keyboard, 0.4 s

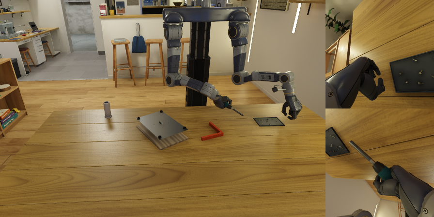R 420 592 1307, 80 2 60, -3 100 1, 0, tips 35 63 103, 20 37 69, 6 36 69, -9 31 66, -21 29 65. L 729 646 1166, -2 97 26, -38 -24 89, 2, tips 18 -34 107, 19 -59 108, 6 -43 74, -10 -40 66, -21 -39 60. Base. Camera 677, -1 44 90, 100 2 0

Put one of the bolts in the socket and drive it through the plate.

L> a30 f3 w1 k8 q3 l1
